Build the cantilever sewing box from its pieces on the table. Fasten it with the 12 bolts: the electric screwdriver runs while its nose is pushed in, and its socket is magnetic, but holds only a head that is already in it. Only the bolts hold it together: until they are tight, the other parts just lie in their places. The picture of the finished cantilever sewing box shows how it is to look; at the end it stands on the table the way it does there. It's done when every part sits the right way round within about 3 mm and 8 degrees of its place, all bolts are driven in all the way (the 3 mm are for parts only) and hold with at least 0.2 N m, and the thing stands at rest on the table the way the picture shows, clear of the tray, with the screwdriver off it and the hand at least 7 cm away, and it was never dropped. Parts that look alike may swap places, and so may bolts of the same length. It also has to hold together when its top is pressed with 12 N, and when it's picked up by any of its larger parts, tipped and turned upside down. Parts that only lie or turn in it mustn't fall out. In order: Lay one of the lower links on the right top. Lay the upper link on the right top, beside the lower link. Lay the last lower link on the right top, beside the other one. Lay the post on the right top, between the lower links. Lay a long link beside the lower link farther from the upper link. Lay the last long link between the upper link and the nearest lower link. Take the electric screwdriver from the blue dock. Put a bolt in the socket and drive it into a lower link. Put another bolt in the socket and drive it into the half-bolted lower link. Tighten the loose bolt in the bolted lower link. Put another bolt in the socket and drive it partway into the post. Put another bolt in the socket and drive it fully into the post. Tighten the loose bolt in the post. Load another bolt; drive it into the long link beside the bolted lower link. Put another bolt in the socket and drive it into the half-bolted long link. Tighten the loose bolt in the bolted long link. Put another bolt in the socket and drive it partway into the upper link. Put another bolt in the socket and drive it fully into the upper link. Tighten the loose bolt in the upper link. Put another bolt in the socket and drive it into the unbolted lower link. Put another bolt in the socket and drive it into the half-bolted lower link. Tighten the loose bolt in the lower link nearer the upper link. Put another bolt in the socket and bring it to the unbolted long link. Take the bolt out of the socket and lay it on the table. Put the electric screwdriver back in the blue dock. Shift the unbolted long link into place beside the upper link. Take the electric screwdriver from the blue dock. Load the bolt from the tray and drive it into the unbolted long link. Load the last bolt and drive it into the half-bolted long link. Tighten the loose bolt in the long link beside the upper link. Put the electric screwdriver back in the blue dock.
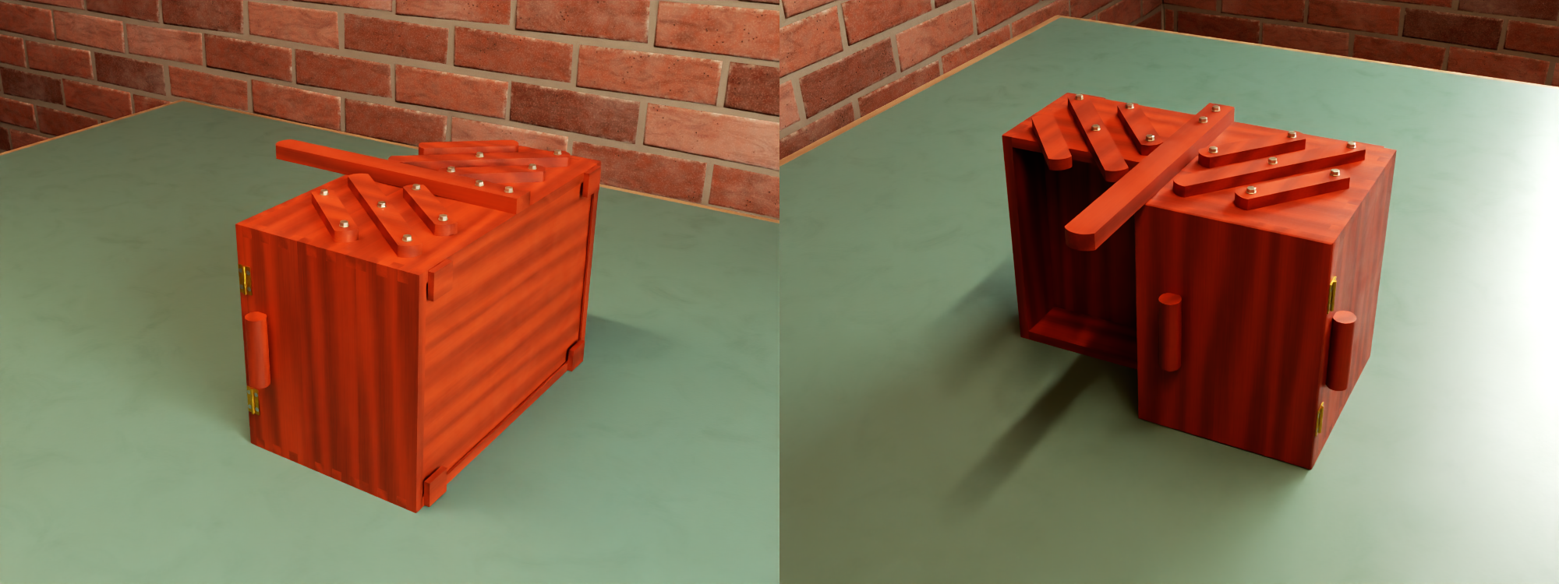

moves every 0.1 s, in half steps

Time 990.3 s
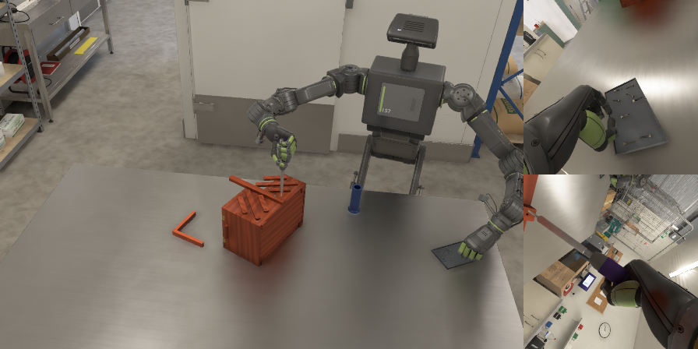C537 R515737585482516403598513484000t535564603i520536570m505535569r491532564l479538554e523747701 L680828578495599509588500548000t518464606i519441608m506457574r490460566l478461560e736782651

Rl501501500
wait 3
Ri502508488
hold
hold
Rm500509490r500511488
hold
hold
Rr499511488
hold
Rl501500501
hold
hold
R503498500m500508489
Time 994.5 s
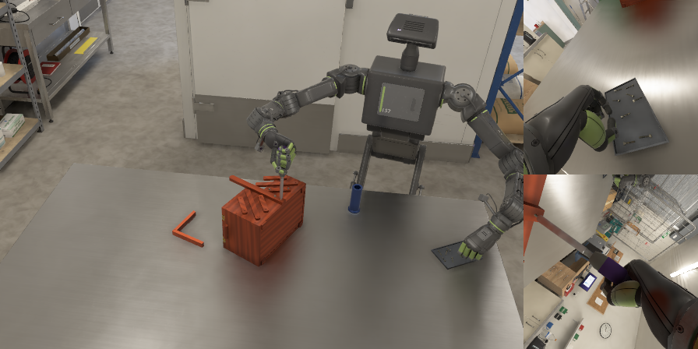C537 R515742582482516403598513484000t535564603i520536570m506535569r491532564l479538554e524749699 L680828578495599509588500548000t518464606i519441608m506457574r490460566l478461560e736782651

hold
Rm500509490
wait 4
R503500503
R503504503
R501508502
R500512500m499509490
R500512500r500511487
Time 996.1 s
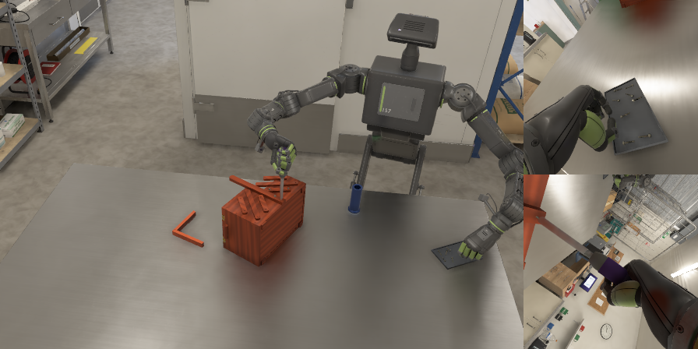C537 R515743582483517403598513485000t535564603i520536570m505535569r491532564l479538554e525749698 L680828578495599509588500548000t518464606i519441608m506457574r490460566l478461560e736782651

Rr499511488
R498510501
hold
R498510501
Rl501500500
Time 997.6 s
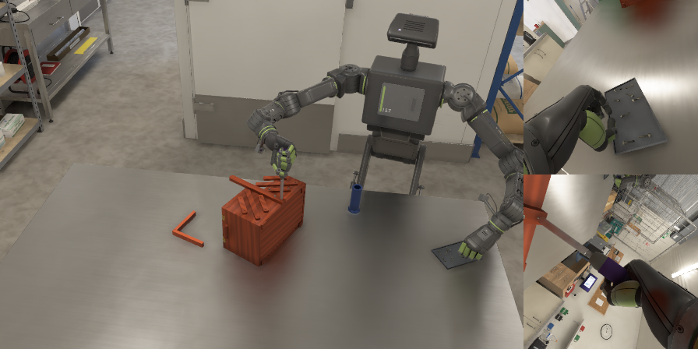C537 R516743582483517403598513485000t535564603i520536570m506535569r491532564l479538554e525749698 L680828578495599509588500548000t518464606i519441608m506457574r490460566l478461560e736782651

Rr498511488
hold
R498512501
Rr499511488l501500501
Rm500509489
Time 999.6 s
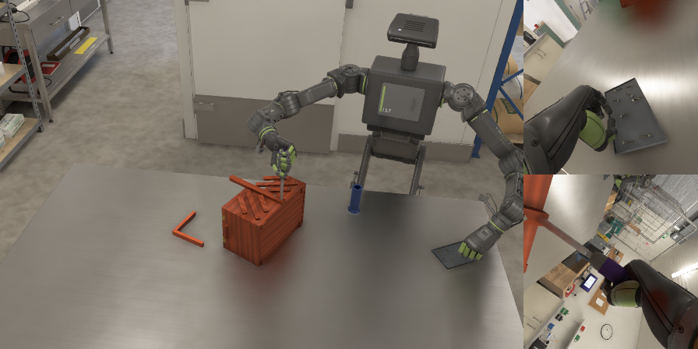C537 R515744582483517403598513485000t535564603i520536570m505535569r491532564l479538555e525750698 L680828578495599509588500548000t518464606i519441608m506457574r490460566l478461560e736782651

hold
R498512501
Rm501509490
hold
hold
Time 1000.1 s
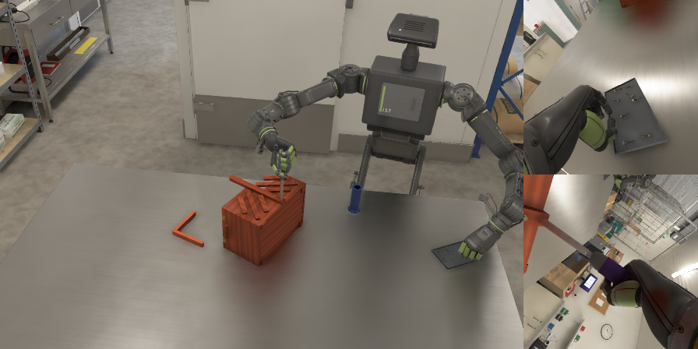C537 R515744582483517403598513485000t535564603i520536570m505535569r491532564l479538555e525750698 L680828578495599509588500548000t518464606i519441608m506457574r490460566l478461560e736782651

hold
hold
Rl501499500
Ri501508488
hold
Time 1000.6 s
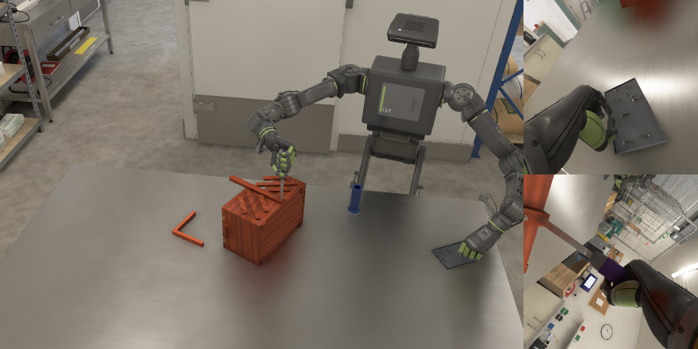C537 R515744582483517403598513485000t535564603i520536570m506535569r491532564l479538555e525750698 L680828578495599509588500548000t518464606i519441608m506457574r490460566l478461560e736782651

Rl501500500
R498512501
Rm500509489
hold
hold
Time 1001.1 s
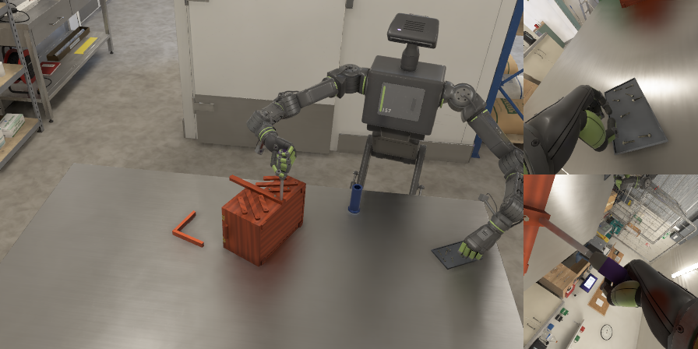C537 R515745582483517403598513485000t535564603i520536570m506535570r491532565l479538555e525750698 L680828578495599509588500548000t518464606i519441608m506457574r490460566l478461560e736782651

hold
hold
Rl501501500
hold
hold
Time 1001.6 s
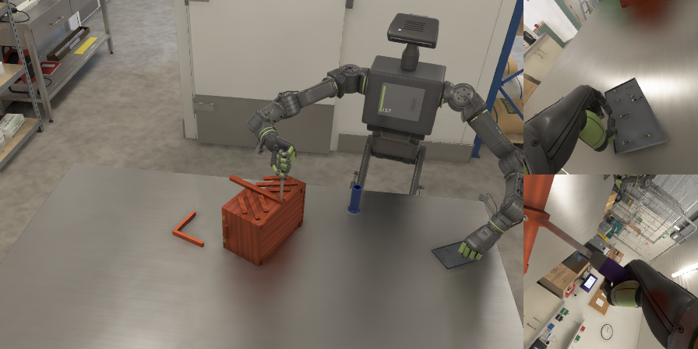C537 R515745582483517403598513485000t535564603i520536570m506535569r491532565l479538555e525750698 L680828578495599509588500548000t518464606i519441608m506457574r490460566l478461560e736782651

Rm499509489
hold
hold
hold
R500508503
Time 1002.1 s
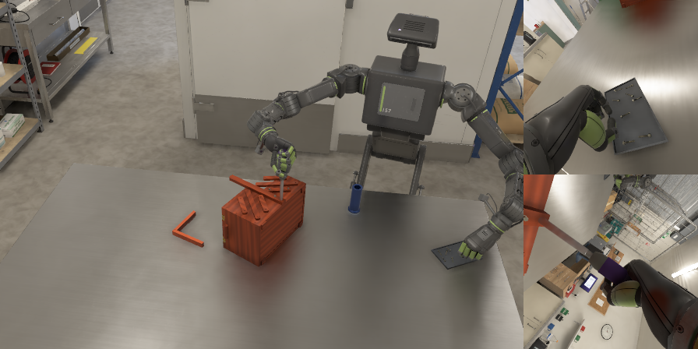C537 R515745582483517403598513485000t535564603i520536570m505535569r491532565l479538555e525750698 L680828578495599509588500548000t518464606i519441608m506457574r490460566l478461560e736782651

R500506503
R500504503m500508489
R498500504
R498496504497502500500
R501494504m501509489
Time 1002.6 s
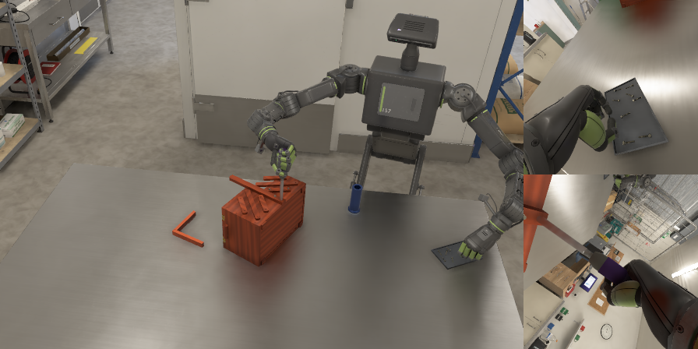C537 R515744582482517403598513484000t535564603i520536570m505535569r491532565l479538555e525750699 L680828578495599509588500548000t518464606i519441608m506457574r490460566l478461560e736782651

R499482506i502508488
R499464506
R489456515r498511487
R475474529
R470490533
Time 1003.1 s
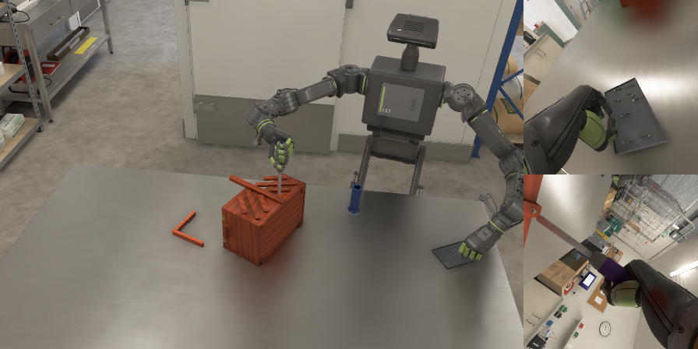C537 R513738585482515403598513484000t536564603i520536570m506535569r491532564l479538555e523747700 L680828578495599509588500548000t518464606i519441608m506457574r490460566l478461560e736782651

R481502521
R494504508i501508488l501500500
hold
Rm499509490
hold
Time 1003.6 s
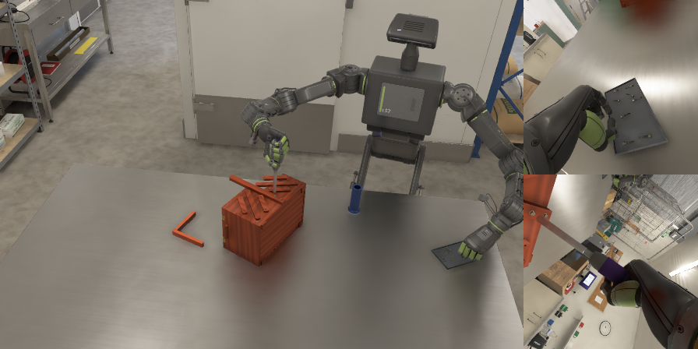C537 R510739587482515403598513484000t535564603i520536570m506535569r490532564l479538554e522748702 L680828578495599509588500548000t518464606i519441608m506457574r490460566l478461560e736782651

Rr499511487
hold
R503498503
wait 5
Rm500509489l501499500
hold
Rr500511488
hold
Rl501500500
hold
Rm501509489r499511488
hold
Rl500501500
hold
hold
Rm500509489
hold
hold
Rr498511488l501500500
Rm499509490
hold
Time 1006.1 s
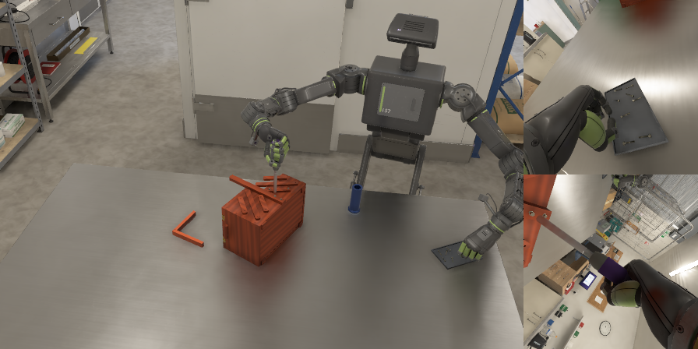C537 R510739587482515403598513484000t535564603i520536570m505535569r491532564l479538554e522748702 L680828578495599509588500548000t518464606i519441608m506457574r490460566l478461560e736782651

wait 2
R500498503
R501502502
R503508500r499511488
R503510500
R502508499
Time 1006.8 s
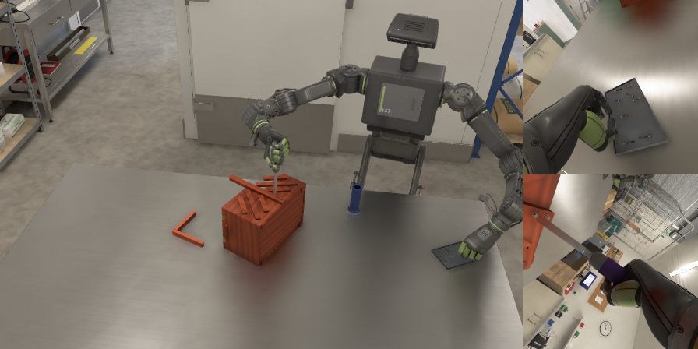C537 R510741587482515403598513484000t535564603i520536570m505535569r491532564l479538554e522749702 L680828578495599509588500548000t518464606i519441608m506457574r490460566l478461560e736782651

R503506500
R501504502
Rm500508489
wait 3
Rl501499500
hold
Rm501509489
Rr500511488
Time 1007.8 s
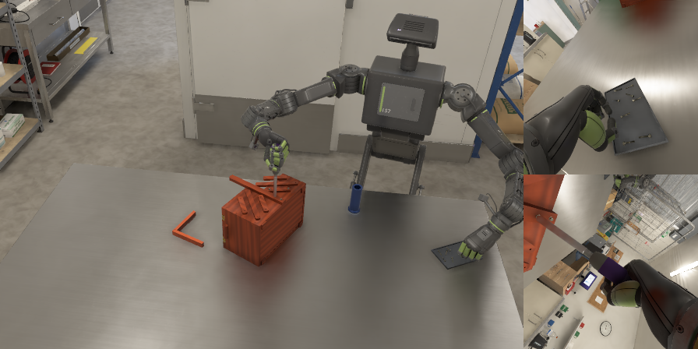C537 R510742586482515403598513484000t535564603i520536570m506535569r491532564l479537554e523749702 L680828578495599509588500548000t518464606i519441608m506457574r490460566l478461560e736782651

R503500503
R501506502l501500500
R500508503
R501512502502500499500m500509490
R500512500r499511488l501501500
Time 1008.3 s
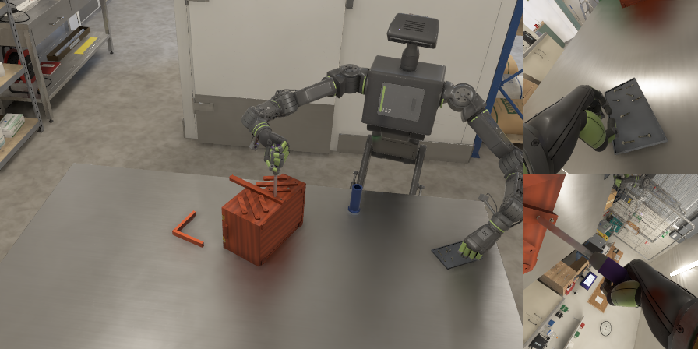C537 R510743586482516403598512484000t536564603i520536570m506535569r491532564l479537554e523750702 L680828578495599509588500548000t518464606i519441608m506457574r490460566l478461560e736782651

hold
R500508500
R501508502i501508487
R501510502m499509489
hold
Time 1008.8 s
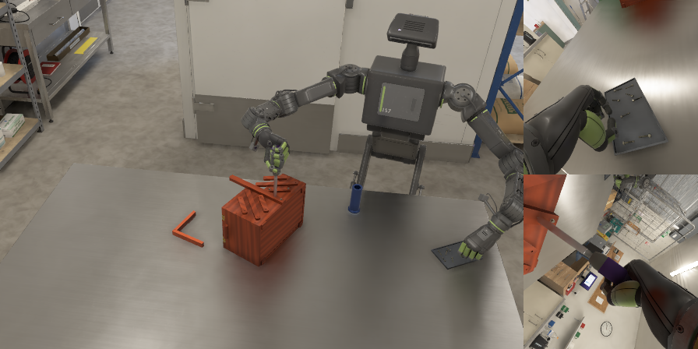C537 R510743586482516403598512484000t535564603i520536570m505535569r491532564l479538554e523750701 L680828578495599509588500548000t518464606i519441608m506457574r490460566l478461560e736782651

R498510501
Rr499511488
R500510503
R501510502
hold
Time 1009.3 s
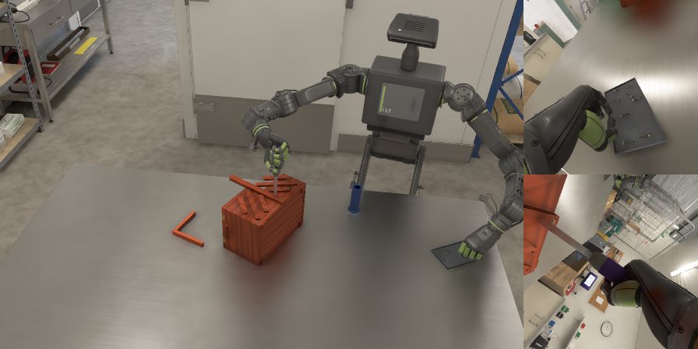C537 R510744586482516403598512484000t535564603i520536570m505535569r491532564l479538554e523750701 L680828578495599509588500548000t518464606i519441608m506457574r490460566l478461560e736782651

Rm500509490
R500512503
hold
R498510501
Rm501509489
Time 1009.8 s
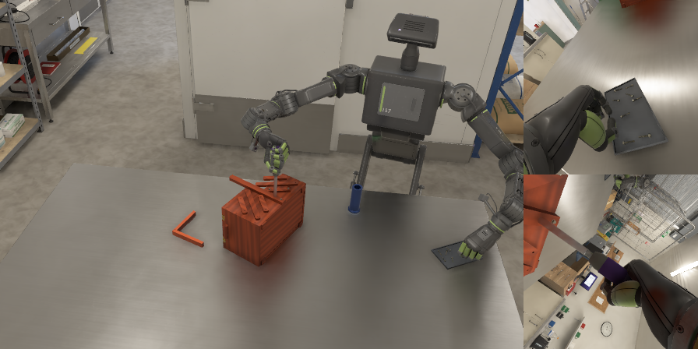C537 R510744586482516403598512484000t535564603i520536570m505535569r491532564l479538554e523750701 L680828578495599509588500548000t518464606i519441608m506457574r490460566l478461560e736782651

Ri502508488
R500512503r498511488
hold
Rl501501501
hold
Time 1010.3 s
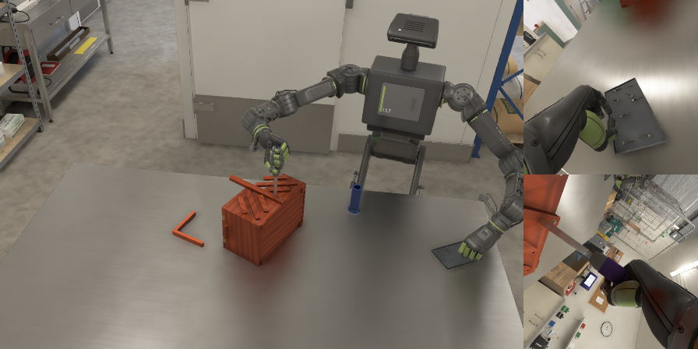C537 R510744586482516403598512484000t535563603i520536570m506535569r490532564l479538555e523750701 L680828578495599509588500548000t518464606i519441608m506457574r490460566l478461560e736782651

Rr499511488
R498512501
Ri501508488
Rl501500500
R501512502
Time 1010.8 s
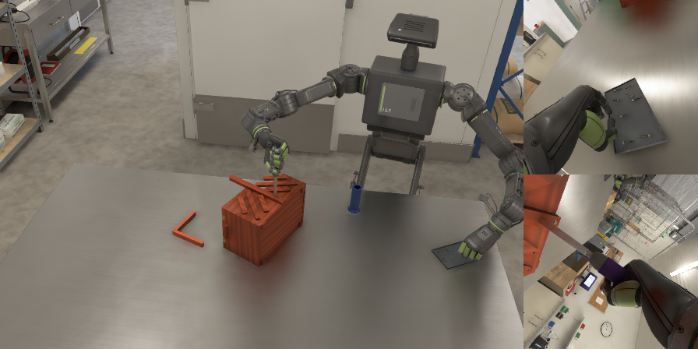C537 R510744586482516403598512484000t535564603i520536570m506535570r490532565l479539555e523750701 L680828578495599509588500548000t518464606i519441608m506457574r490460566l478461560e736782651

Rm500508489
Rr500511487
hold
Rl501499500
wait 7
Rl501500500
Ri502508488
hold
R500508503
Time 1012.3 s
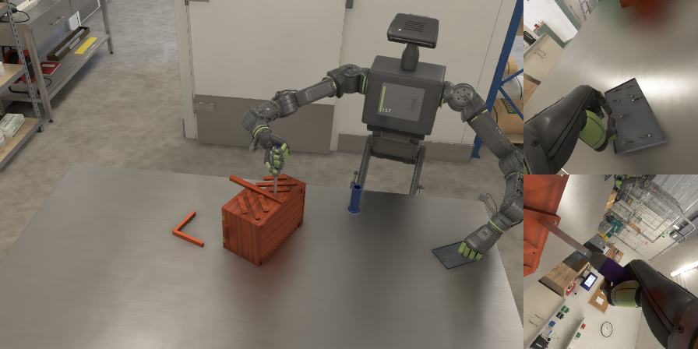C537 R510744586482516403598512484000t535563603i520536570m506535569r491532564l479538555e523750701 L680828578495599509588500548000t518464606i519441608m506457574r490460566l478461560e736782651

R500506503
R500502503
R500500503r499511488
R501496504
R501490504497500500500
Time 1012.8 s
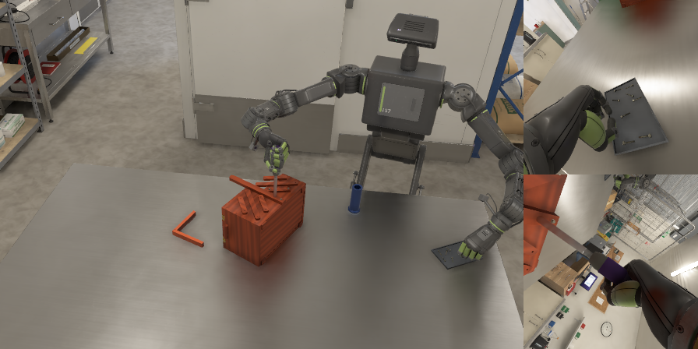C537 R510743586482516403598513484000t536563603i520536570m506535569r491532564l479538555e523750701 L680828578495599509588500548000t518464606i519441608m506457574r490460566l478461560e736782651

R501478504
R508468501m499509490l500501500
R525468492
R533484486i501508488
R522496489
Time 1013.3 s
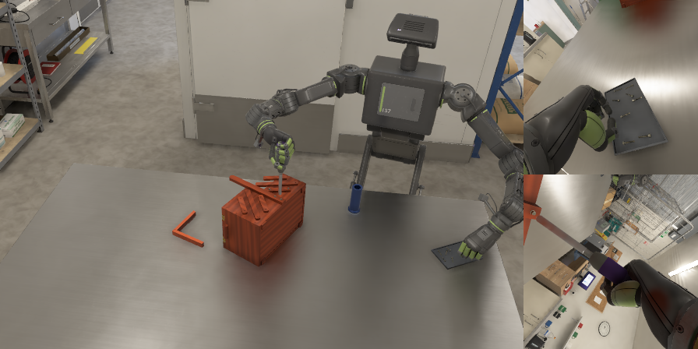C537 R514739584482515403598512484000t536563603i520536570m505535569r491532564l479539555e524748700 L680828578495599509588500548000t518464606i519441608m506457574r490460566l478461560e736782651

R507502499r498511487
R501502504
R499498506499500498500l501500499
Rl501499499
Rm500509489
